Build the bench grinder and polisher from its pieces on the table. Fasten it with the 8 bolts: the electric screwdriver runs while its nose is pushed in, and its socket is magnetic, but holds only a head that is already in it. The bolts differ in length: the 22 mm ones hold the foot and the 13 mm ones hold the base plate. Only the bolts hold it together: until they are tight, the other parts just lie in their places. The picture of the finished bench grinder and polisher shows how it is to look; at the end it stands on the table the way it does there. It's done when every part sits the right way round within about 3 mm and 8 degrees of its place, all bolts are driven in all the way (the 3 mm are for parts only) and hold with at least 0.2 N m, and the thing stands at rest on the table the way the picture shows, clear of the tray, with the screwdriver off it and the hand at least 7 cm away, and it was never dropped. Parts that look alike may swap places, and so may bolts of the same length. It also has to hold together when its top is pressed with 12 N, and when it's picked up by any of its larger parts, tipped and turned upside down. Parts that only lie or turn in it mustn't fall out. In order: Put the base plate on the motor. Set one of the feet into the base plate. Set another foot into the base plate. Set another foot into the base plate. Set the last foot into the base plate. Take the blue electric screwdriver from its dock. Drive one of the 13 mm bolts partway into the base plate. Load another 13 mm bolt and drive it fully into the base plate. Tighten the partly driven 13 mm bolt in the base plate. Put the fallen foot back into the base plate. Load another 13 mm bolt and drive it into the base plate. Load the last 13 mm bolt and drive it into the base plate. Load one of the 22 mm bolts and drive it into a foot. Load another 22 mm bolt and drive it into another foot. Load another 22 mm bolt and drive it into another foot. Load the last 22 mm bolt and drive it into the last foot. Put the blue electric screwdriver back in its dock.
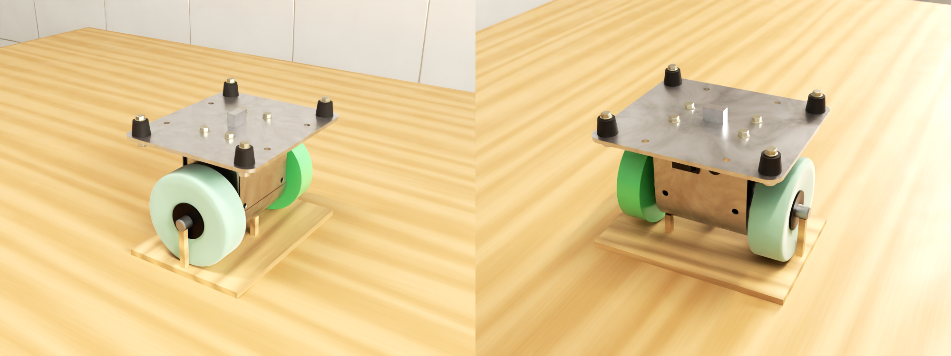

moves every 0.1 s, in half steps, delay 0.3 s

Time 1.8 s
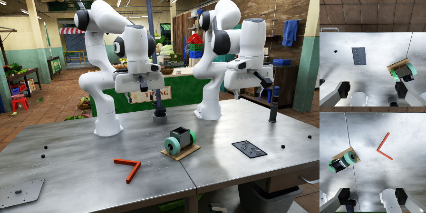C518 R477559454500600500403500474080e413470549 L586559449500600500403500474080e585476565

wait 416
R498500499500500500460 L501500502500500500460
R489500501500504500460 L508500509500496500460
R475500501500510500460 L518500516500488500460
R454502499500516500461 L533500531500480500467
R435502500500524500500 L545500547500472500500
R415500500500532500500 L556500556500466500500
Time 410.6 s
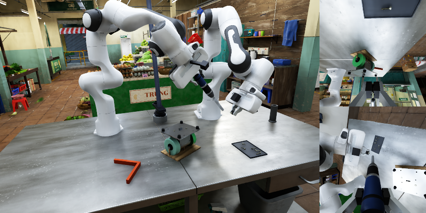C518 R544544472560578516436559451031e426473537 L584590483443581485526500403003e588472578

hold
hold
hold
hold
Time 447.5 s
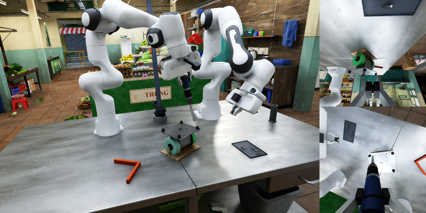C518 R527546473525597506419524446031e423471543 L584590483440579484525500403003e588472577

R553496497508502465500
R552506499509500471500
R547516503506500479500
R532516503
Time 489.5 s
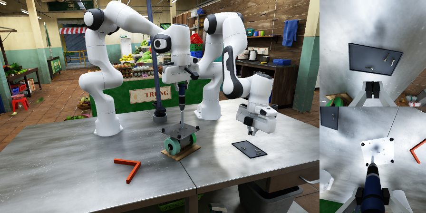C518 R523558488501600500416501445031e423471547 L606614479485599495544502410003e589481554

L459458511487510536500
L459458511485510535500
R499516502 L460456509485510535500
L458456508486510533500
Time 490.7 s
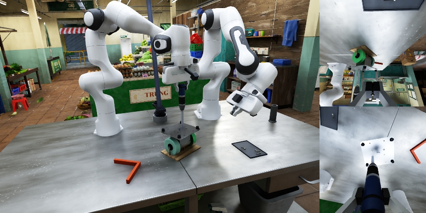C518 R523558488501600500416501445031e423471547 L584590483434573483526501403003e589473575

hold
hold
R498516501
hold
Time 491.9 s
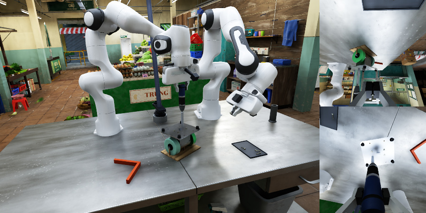C518 R523559488501600500416501445031e424471546 L584590483434573483526501403003e589473575

hold
hold
hold
hold
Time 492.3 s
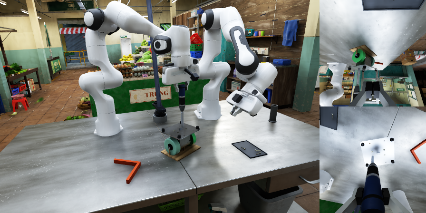C518 R523559488501600500416501445031e424471546 L584590483434573483526501403003e589473575

hold
hold
hold
hold
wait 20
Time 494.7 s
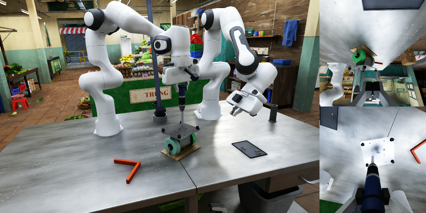C518 R523559488501600500416501445031e424471546 L584590483434573483526501403003e589473575

hold
hold
hold
hold
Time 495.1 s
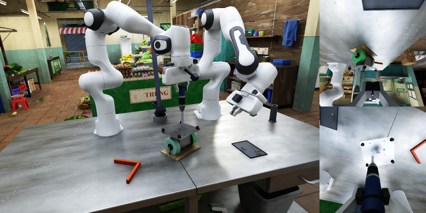C518 R523559488501600500416501445031e424471546 L584590483434573483526501403003e589473575

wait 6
R498512501
R498504501
R498492501
R498478499
R502464499501500498500
R512446493502500492500
R523446486505500483500
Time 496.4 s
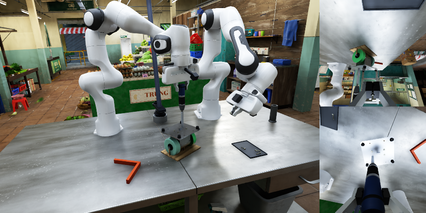C518 R523558489501600500416501445031e423471547 L584590483434573483526501403003e589473575

R532462478508500473500
R539478474508500467500
R540488470508500465500
R540490470508500465500
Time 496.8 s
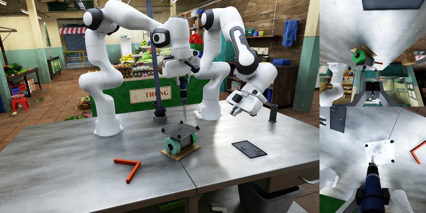C518 R525549487508600502417507445031e422471549 L584590483434573483526501403003e589473575

R540492470510502465500
R544492471508502465500
R542492471508500465500
R543496473508500465500
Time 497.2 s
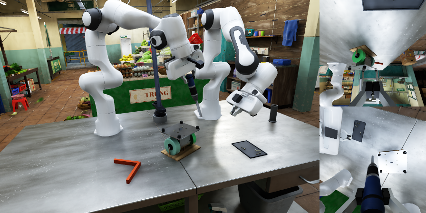C518 R534546481532594508422531446031e423471545 L584590483434573483526501403003e589473575

R544506480507502471500
R539516487506502479500
R528516496503500488500
R516512501
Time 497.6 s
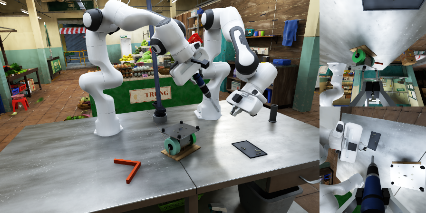C518 R543544475555582514433554449031e426472539 L584590483434573483526501403003e589473575

hold
hold
L500498500
R500500500
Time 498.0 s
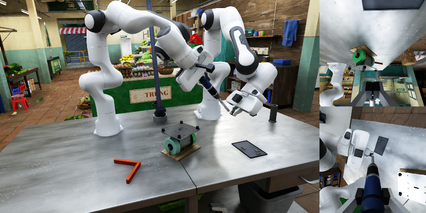C518 R549547474562576516438561451031e429474534 L583590483434573483526501403003e589473575

hold
hold
hold
hold
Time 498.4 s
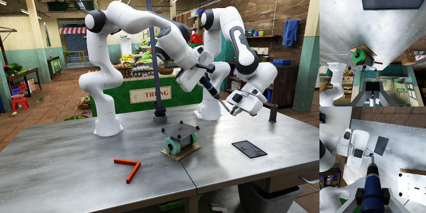C518 R549548474562576516438561451031e429474534 L584590483434573483526501403003e589473575

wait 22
L498498499
L494496498
L492494498
L494496500
L496496501
hold
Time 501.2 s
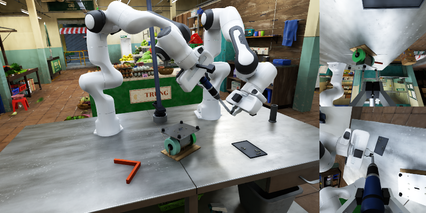C518 R549548474562577516438561451031e429474534 L583590483434573483526501403003e588473575

L498498499
L498498499
L498498499
hold
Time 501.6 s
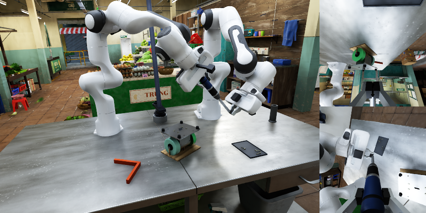C518 R549548474562576516438561451031e429474534 L582589483434573483526501403003e588472576

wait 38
L500500500500500500514
L500500500500500500508
hold
hold
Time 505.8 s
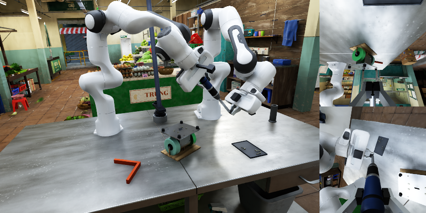C518 R549548474562577516438561451031e429474534 L582589483434573483526501403003e588472576

hold
hold
R498496499 L502498501
R492490498 L508492502
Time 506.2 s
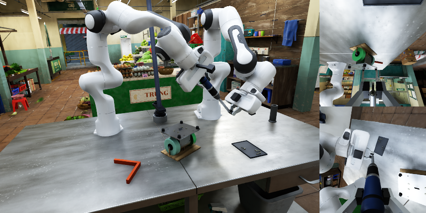C518 R549548474562577516438561451031e429474534 L582589483434573483526501403011e588472576

R480482498499500502500 L520486502501500496500
R461476499498500508500 L540486499501500490500
R441478501495500517500 L552498494503502482500
R424484504493500525500 L554526487504504472500
R416492510490500533500 L547552481506504466500
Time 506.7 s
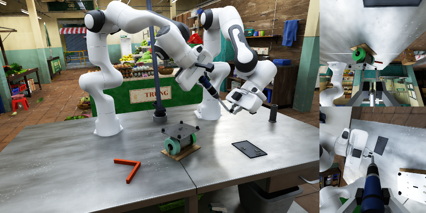C518 R547546474562577516437561451031e428473536 L584587483435574483526501403011e588472577

R413496514492500535500 L544562478507504462500
R413496514491500537500 L544562478507504462500
R411494511491500537500 L546562478507504462500
R412494514491498537500 L546562478508504461500
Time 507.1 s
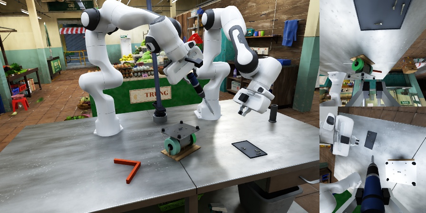C518 R532543475547587511428546448031e421471545 L595592481448585487524499403011e589473573

R411494511492498535500 L544562478508504461500
R417500511492500533500 L544566478507504462500
R432514511494500527500 L541578481508504465500
R453526509496500520500 L534582483507504471500
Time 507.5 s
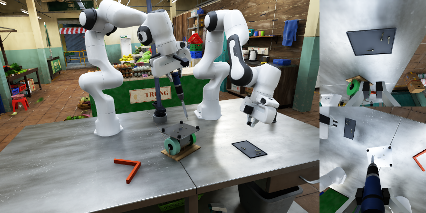C518 R514542478522597505419521446031e416471555 L605604476473596493520499402011e591477562

R476528503497500512500 L520578489503504482500
R493520502 L510566495501502490500
L502546499
R500500500 L499526502
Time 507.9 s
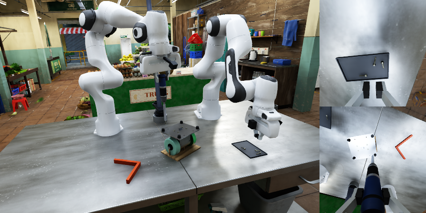C518 R499545480503600500416502445031e413472562 L613620472496600500517500401011e591485548

L499512502
hold
L500500500
hold
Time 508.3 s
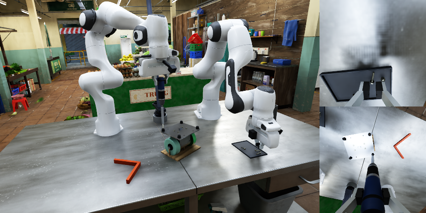C518 R498548480501600499416500445031e413472562 L615630471501600500516500401011e591491540

L500500500
hold
hold
hold
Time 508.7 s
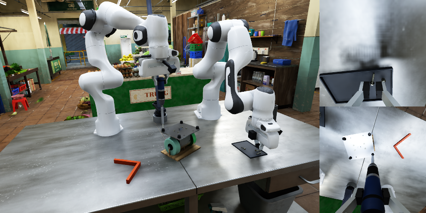C518 R498548480501600499416500445031e413472562 L614630471501600500516500401011e591491540

hold
hold
hold
hold
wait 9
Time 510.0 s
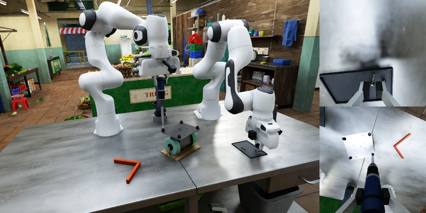C518 R498548480501600499416500445031e413472562 L614630471501600500516500401011e591491540

hold
hold
hold
hold
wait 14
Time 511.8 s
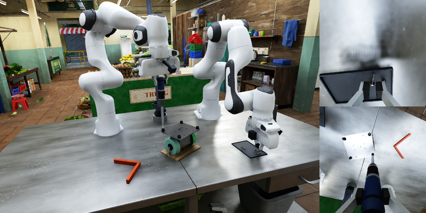C518 R498548480501600499416500445031e413472562 L614630471501600500516500401011e591491540

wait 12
L500500500500500500504
R500502500 L500494500
R500504500 L500486500
R500506500 L494470498500504500500
R500504500 L488460499500510500500
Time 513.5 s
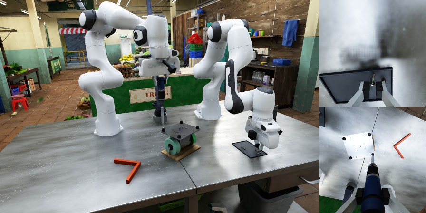C518 R498548480501600499416500445031e413472562 L614630471501600500516500401011e591491540

R500504500 L480468496500516500500
R500502500 L475492499500520500500
R499502502 L480520498500516500500
L490538499
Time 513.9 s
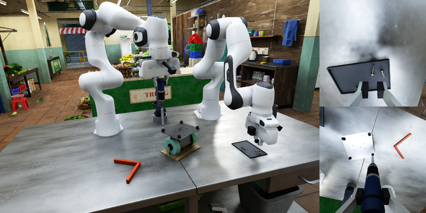C518 R498549480501600499416500445031e413471562 L613624471501600500511500401015e590488544

L498540501
L500526500
hold
L500502500
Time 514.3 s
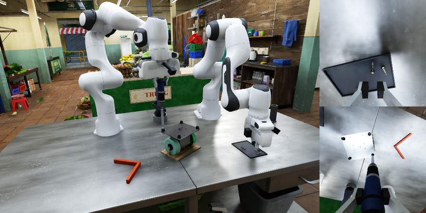C518 R498550480501600499416500445031e413471562 L609629471501600500502500400015e589489542

hold
hold
hold
hold
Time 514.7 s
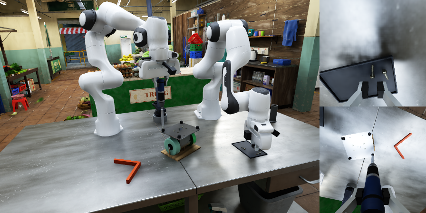C518 R498550480501600499416500445031e413471562 L609631471501600500502500400015e590491540

hold
hold
hold
hold
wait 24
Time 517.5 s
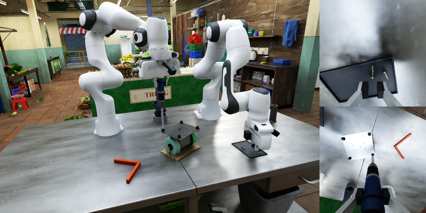C518 R498550480501600499416500445031e413471562 L609631471501600500502500400015e590491540

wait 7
R501500498 L500502500
R501506498 L502508501
R501510498 L502510501
R500512500 L500508500
R500510500 L498504499
R500508500 L500504500
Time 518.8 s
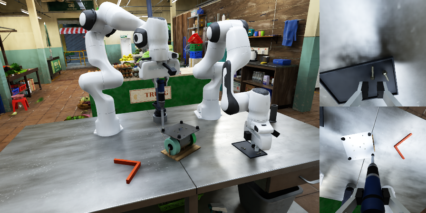C518 R498551480501600499416500445031e414471562 L610632471501600500502500400015e590492539

R500504500 L500504500
R500502500 L500506500
hold
L500504500
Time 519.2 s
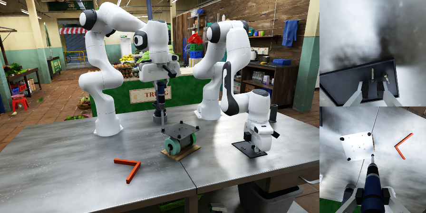C518 R498553480501600499416500445031e414471561 L609633471501600500502500400015e590493539

L500504500
hold
hold
L500500500500500500485
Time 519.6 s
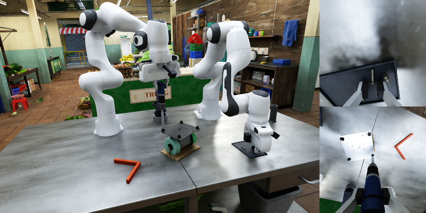C518 R498553480501600499416500445031e414471561 L609634471501600500502500400015e590493538

hold
hold
hold
hold
L499498502
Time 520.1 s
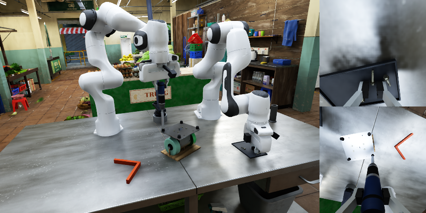C518 R498553480501600499416500445031e414471561 L609634471501600500502500400009e590493538

L496496505
L492496506
L490498505
L493500502
L498502499
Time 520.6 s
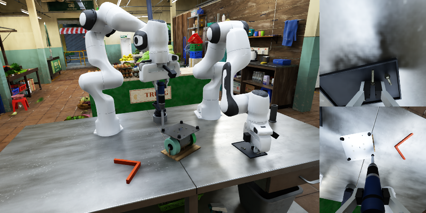C518 R498553480501600499416500445031e414471561 L609634471501600500502500400008e590493538

hold
L500504500500500500515
L500502500500500500504
hold
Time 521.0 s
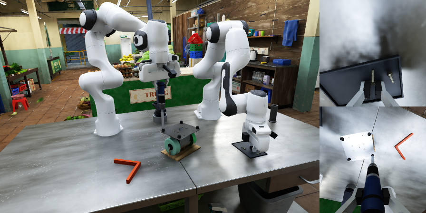C518 R498553480501600499416500445031e414471561 L608634472501600500502500400008e589493538

hold
hold
hold
hold
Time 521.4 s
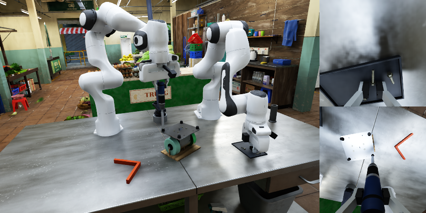C518 R498553480501600499416500445031e414471561 L608634472501600500502500400012e589493538

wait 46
L502500501
R500506500 L506500500
R500512500 L515500500
R500516500 L519500499
R500516500 L521498500
L518498501
R498514501 L514498502
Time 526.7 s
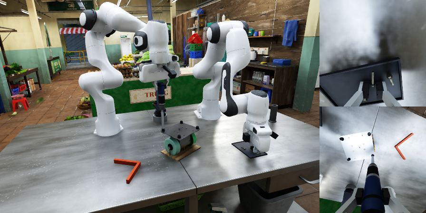C518 R498554480501600499416500445031e414471561 L609634472501600500502500400012e590493538

L506500500
L502502499
R500514500
hold
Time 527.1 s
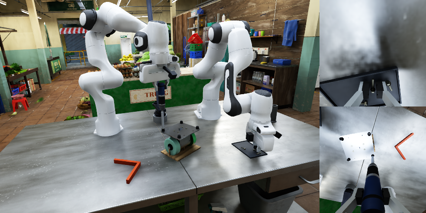C518 R498554480501600500416500445031e414471560 L613634472501600500502500400012e592493538

L499502502500500500488
R499514502
hold
hold
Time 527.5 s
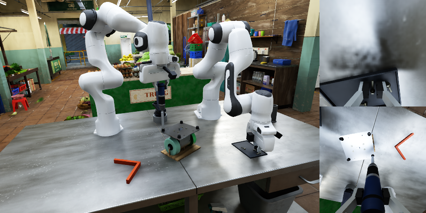C518 R498554480501600500416500445031e414471560 L613634472501600500502500400012e592493538

hold
R498514499
hold
hold
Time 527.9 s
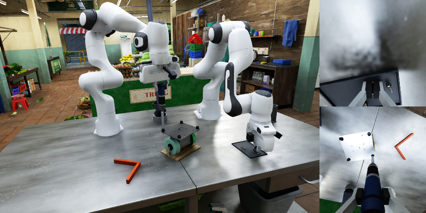C518 R499554480501600499416500445031e414471560 L613634472501600500502500400003e592493538

R499514502
hold
hold
hold
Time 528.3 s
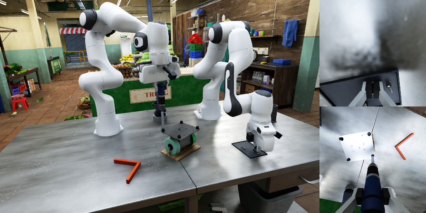C518 R498554480501600500416500445031e414471560 L613634472501600500502500400003e592493538

hold
hold
R498514499
hold
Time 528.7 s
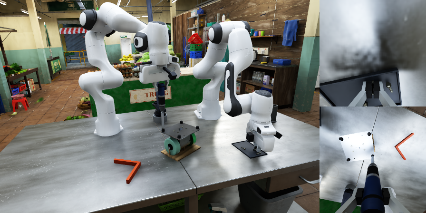C518 R498555480501600499416500445031e414471560 L613634472501600500502500400003e592493538

hold
R499514502
hold
R499514502
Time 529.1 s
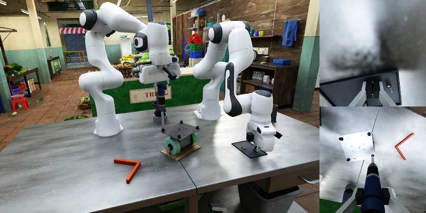C518 R498555480501600500416501445031e414471560 L613634472501600500502500400003e592493538

hold
hold
hold
R500514500
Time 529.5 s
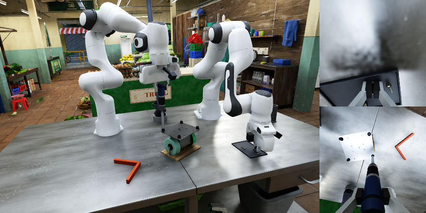C518 R498555480501600499416500445031e414471560 L613634472501600500502500400003e592493538

hold
hold
hold
R498514501
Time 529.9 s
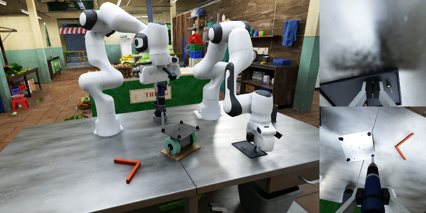C518 R498555480501600499416500445031e414471560 L613634472501600500502500400003e592493538

hold
hold
R500514500
hold
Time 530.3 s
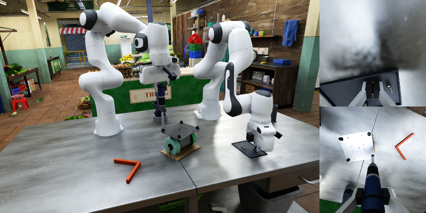C518 R498555480501600499416500445031e414471560 L613634472501600500502500400003e592493538

hold
hold
hold
hold
